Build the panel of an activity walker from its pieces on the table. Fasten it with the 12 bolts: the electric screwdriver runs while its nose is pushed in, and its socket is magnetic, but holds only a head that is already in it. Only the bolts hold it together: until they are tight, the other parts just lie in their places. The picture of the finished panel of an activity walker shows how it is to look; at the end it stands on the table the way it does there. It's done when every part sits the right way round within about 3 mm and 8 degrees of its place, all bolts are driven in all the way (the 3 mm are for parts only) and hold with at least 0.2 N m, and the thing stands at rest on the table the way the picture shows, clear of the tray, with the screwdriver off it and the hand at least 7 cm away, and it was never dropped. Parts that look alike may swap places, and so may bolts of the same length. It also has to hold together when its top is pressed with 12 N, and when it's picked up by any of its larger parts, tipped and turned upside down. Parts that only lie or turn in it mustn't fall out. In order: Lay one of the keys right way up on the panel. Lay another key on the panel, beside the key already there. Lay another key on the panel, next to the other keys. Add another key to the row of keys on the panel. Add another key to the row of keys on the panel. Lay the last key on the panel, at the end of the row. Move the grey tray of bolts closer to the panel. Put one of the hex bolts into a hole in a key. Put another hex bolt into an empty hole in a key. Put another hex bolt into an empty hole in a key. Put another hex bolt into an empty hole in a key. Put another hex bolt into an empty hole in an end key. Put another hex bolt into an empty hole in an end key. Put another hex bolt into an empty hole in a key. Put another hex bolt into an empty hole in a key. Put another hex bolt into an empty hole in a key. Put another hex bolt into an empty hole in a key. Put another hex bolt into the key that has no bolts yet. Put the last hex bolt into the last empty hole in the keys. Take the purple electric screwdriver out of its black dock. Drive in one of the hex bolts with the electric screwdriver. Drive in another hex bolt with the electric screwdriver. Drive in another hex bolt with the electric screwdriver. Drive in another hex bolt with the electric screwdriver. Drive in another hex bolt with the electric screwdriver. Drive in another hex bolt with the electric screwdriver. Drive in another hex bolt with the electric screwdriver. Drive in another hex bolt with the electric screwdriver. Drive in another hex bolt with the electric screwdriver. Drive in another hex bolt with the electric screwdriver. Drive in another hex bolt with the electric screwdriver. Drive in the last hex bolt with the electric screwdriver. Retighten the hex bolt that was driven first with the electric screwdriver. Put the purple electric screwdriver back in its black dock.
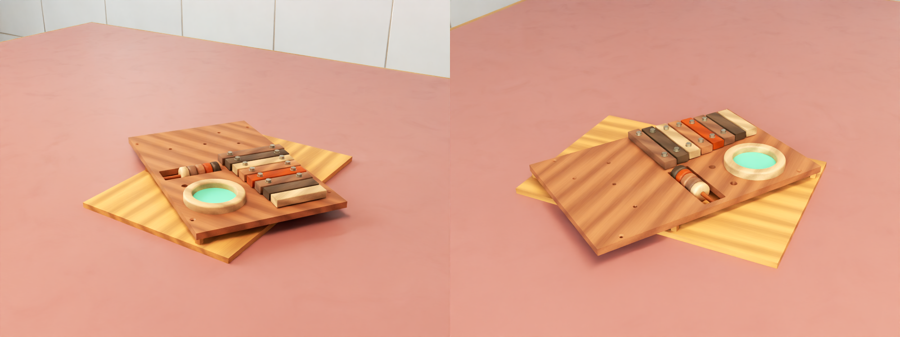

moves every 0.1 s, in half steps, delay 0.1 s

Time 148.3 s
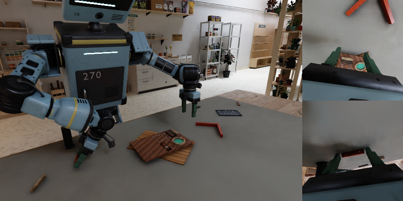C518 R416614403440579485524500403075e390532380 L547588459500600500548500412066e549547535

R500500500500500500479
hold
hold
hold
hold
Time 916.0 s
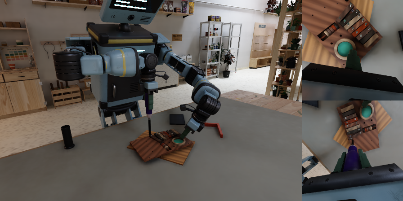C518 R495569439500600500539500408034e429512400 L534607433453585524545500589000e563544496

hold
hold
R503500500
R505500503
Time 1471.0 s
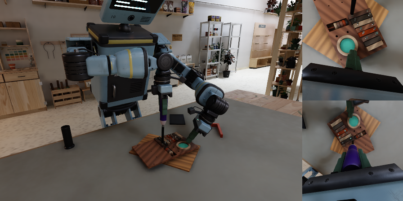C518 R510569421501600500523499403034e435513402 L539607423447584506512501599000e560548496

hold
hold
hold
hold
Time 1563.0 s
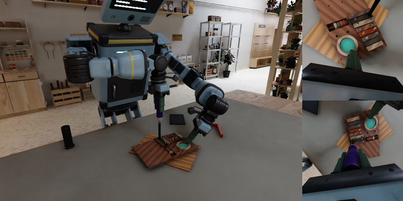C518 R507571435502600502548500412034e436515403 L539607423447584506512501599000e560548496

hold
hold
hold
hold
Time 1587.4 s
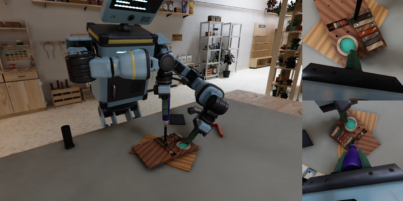C518 R513570423503600500490500400034e437515403 L539607423447584506512501599000e560548496

hold
hold
hold
hold
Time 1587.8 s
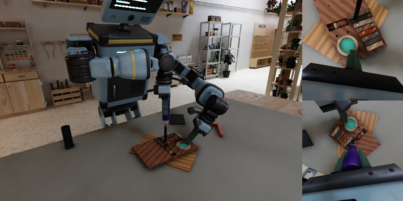C518 R513570423503600500490500400034e437515403 L539607423447584506512501599000e560548496

hold
hold
hold
hold
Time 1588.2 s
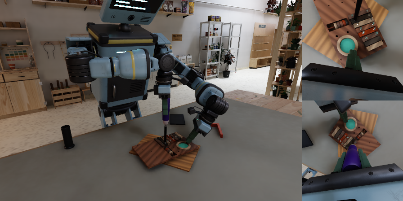C518 R513570423503600500490500400034e437515403 L539607423447584506512501599000e560548496

hold
hold
hold
hold
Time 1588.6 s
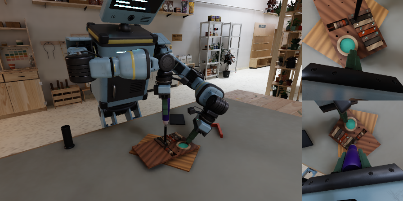C518 R513570423503600500490500400034e437515403 L539607423447584506512501599000e560548496

hold
hold
hold
hold
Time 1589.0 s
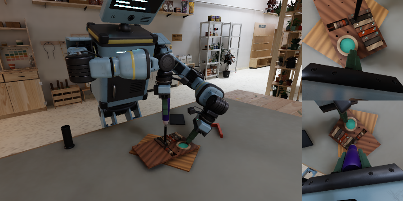C518 R513570423503600500490500400034e437515403 L539607423447584506512501599000e560548496

hold
hold
hold
hold
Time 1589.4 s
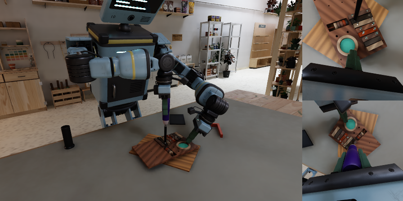C518 R513570423503600500490500400034e437515403 L539607423447584506512501599000e560548496

hold
hold
hold
hold
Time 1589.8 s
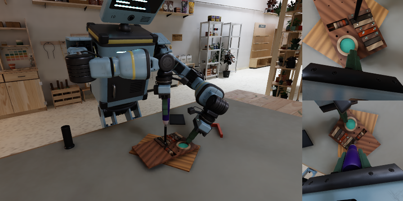C518 R513570423503600500490500400034e437515403 L539607423447584506512501599000e560548496

hold
hold
hold
hold
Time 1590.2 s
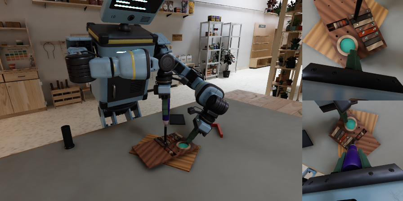C518 R513570423503600500490500400034e437515403 L539607423447584506512501599000e560548496

hold
hold
hold
hold
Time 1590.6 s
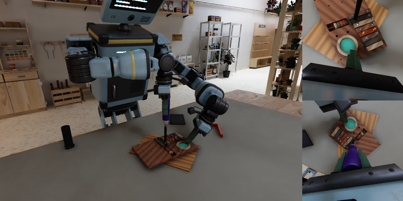C518 R513570423503600500490500400034e437515403 L539607423447584506512501599000e560548496

hold
hold
hold
hold
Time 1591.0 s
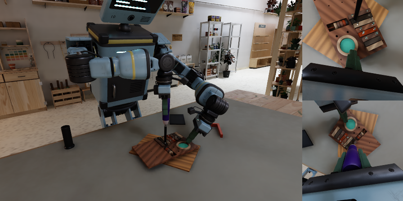C518 R513570423503600500490500400034e437515403 L539607423447584506512501599000e560548496

hold
hold
hold
hold
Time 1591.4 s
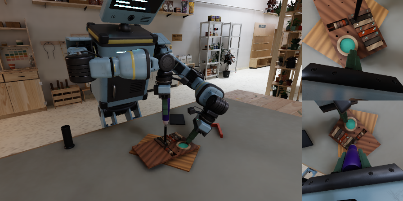C518 R513570423503600500490500400034e437515403 L539607423447584506512501599000e560548496

hold
hold
hold
hold
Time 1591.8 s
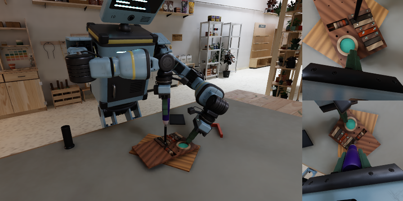C518 R513570423503600500490500400034e437515403 L539607423447584506512501599000e560548496

hold
hold
hold
hold
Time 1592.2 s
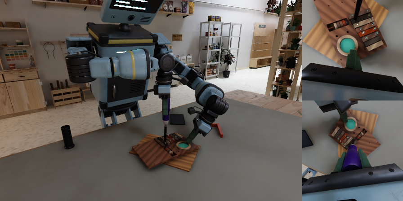C518 R513570423503600500490500400034e437515403 L539607423447584506512501599000e560548496

hold
hold
hold
hold
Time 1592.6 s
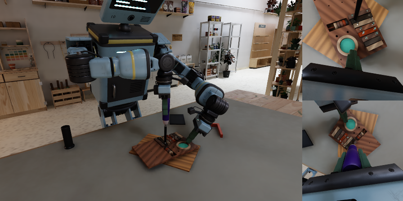C518 R513570423503600500490500400034e437515403 L539607423447584506512501599000e560548496

hold
hold
hold
hold
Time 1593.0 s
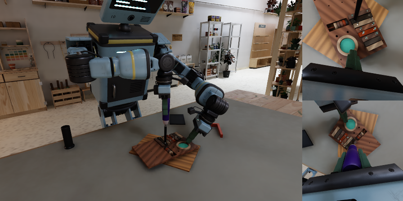C518 R513570423503600500490500400034e437515403 L539607423447584506512501599000e560548496

hold
hold
R502500499
hold
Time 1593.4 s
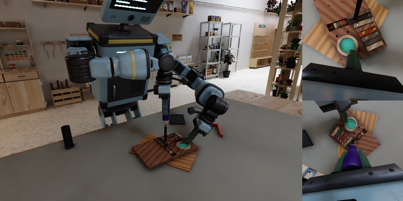C518 R513570423503600500490500400034e437515403 L539607423447584506512501599000e560548496

R502504499
R502506499
R502508499
R500510497
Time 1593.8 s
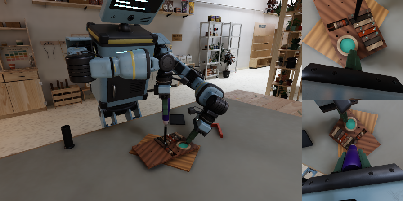C518 R513570423503600500490500400034e437515403 L539607423447584506512501599000e560548496

hold
hold
R502508499
hold
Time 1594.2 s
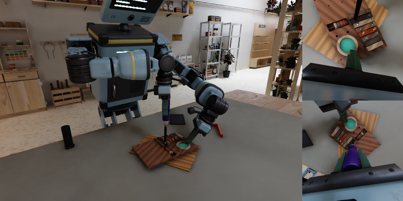C518 R513570423503600500490501400034e437516403 L539607423447584506512501599000e560548496

hold
hold
hold
R500508497
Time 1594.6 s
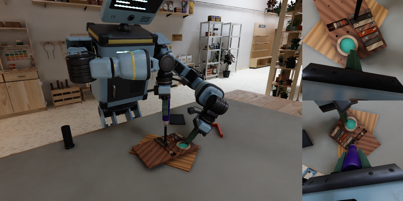C518 R513570423503600500490500400034e438516403 L539607423447584506512501599000e560548496

hold
hold
hold
hold
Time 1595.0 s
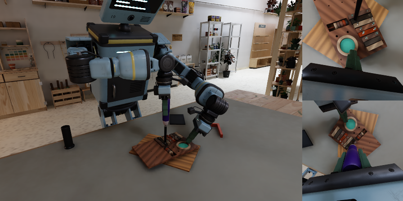C518 R513570423503600500490501400034e437516403 L539607423447584506512501599000e560548496

R500510497
hold
R502508499
hold
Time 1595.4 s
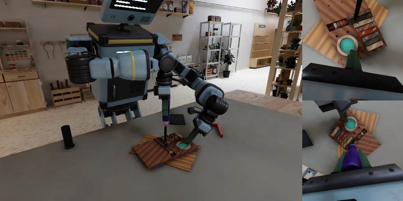C518 R513571423503600500490501400034e437516403 L539607423447585506512501599000e560548496

hold
hold
hold
hold
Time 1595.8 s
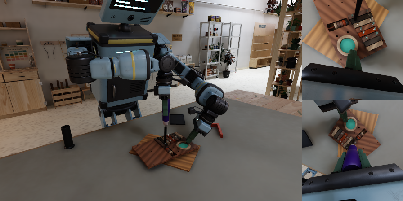C518 R513570423503600500490500400034e437516403 L539607423447585506512501599000e560548496

R500510497
hold
hold
hold
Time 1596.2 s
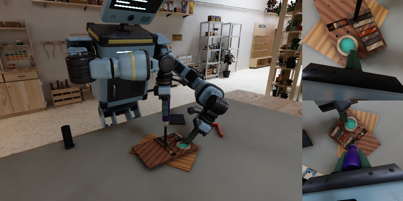C518 R513571423503600500490501400034e437516403 L539607423447585506512501599000e560548496

hold
hold
hold
hold
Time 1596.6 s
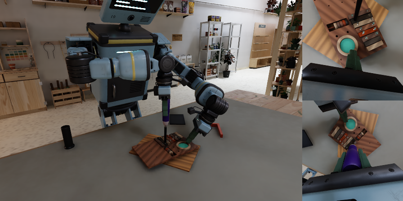C518 R513571423503600500490501400034e437516403 L539607423447585506512501599000e560548496

hold
R502510499
hold
hold
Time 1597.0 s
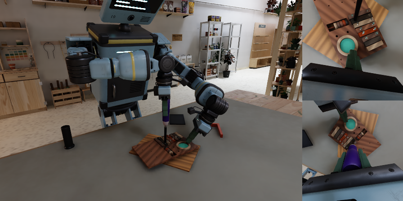C518 R513571423503600500490501400034e437516403 L539607423447585506512501599000e560548496

hold
hold
hold
hold
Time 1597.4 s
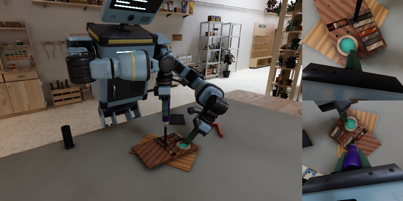C518 R513571423503600500490500400034e437516403 L539607423447585506512501599000e560548496

hold
hold
R500510497
hold
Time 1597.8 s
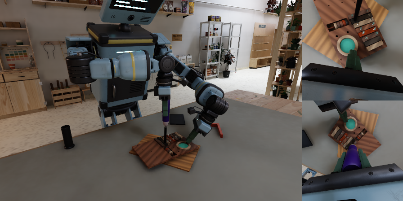C518 R513571423503600500490500400034e437516403 L539607423447585506512501599000e560548496

hold
R502508499
hold
hold
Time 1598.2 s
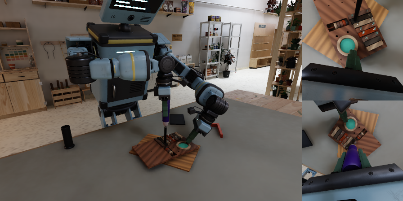C518 R513571423503600500490501400034e437516403 L539607423447585506512501599000e560548496

hold
hold
hold
R502510499
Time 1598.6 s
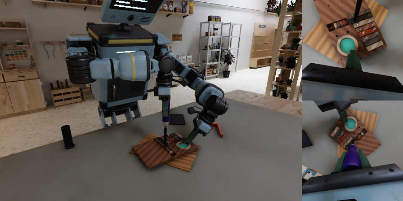C518 R513571423503600500490500400034e437516403 L539607423447585506512501599000e560548496

hold
hold
hold
hold
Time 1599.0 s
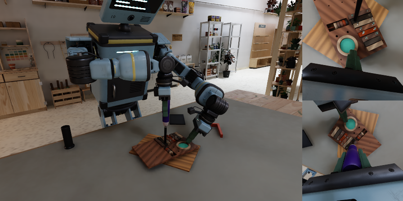C518 R513572423503600500490500400034e437516404 L539607423447585506512501599000e560548496

hold
hold
hold
R500508497
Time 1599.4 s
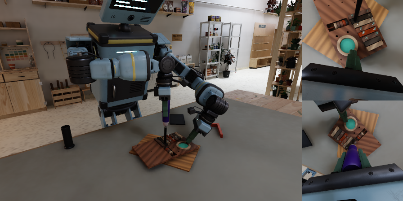C518 R513572423503600500490500400034e437516404 L539607423447585506512501599000e560548496

R500504497
R500500497
R502500499e500492500
R502500499
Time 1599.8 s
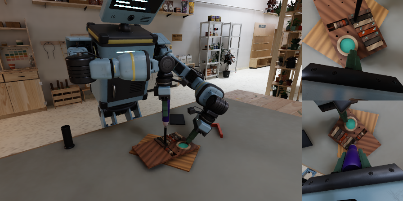C518 R513571423503600500490501400034e437516403 L539607423447584506512501599000e560548496

hold
hold
hold
hold
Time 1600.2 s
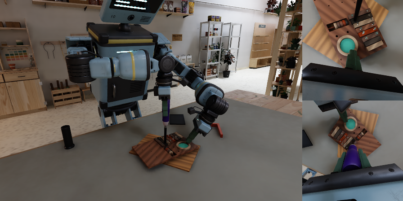C518 R513571423503600500490501400034e437515403 L539607423447584506512501599000e560548496

hold
hold
hold
hold
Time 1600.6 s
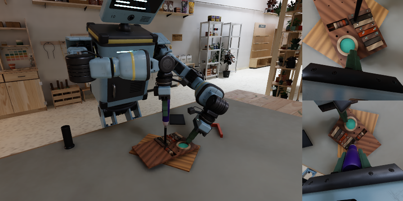C518 R513571423503600500490501400034e437515403 L539607423447584506512501599000e560548496

hold
hold
hold
hold
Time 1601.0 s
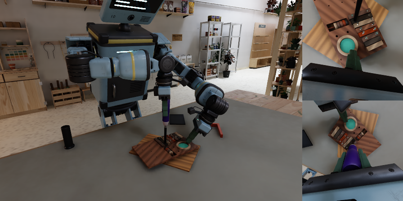C518 R513571423503600500490501400034e437515403 L539607423447584506512501599000e560548496

hold
hold
hold
hold
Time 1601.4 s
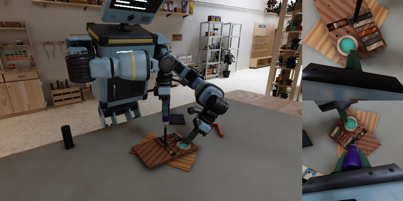C518 R513571423503600500490501400034e437515403 L539607423447584506512501599000e560548496

hold
hold
hold
hold
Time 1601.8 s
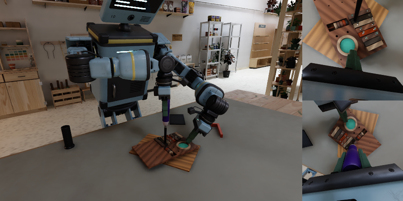C518 R513571423503600500490501400034e437515403 L539607423447584506512501599000e560548496

hold
hold
hold
hold
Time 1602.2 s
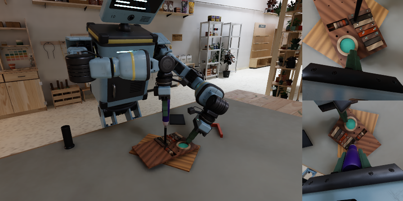C518 R513571423503600500490501400034e437515403 L539607423447584506512501599000e560548496

hold
hold
hold
hold
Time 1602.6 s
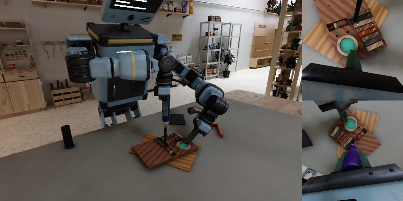C518 R513571423503600500490501400034e437515403 L539607423447584506512501599000e560548496

hold
hold
hold
hold
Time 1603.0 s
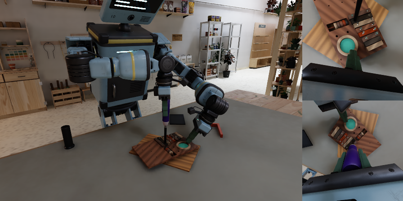C518 R513571423503600500490501400034e437515403 L539607423447584506512501599000e560548496

hold
hold
hold
hold
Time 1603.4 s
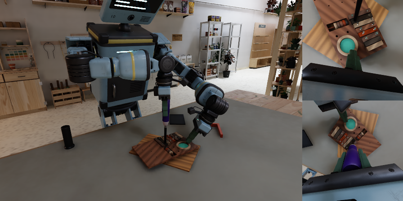C518 R513571423503600500490501400034e437515403 L539607423447584506512501599000e560548496

hold
hold
hold
hold
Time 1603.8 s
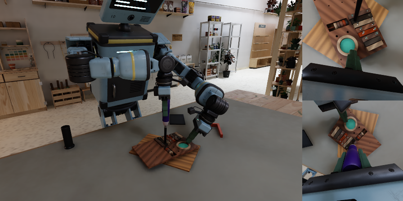C518 R513571423503600500490501400034e437515403 L539607423447584506512501599000e560548496

hold
hold
hold
hold
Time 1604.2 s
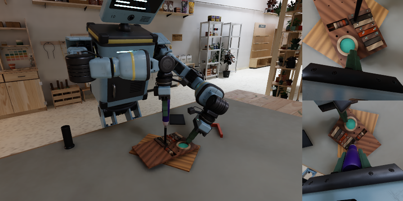C518 R513571423503600500490501400034e437515403 L539607423447584506512501599000e560548496

hold
hold
hold
hold
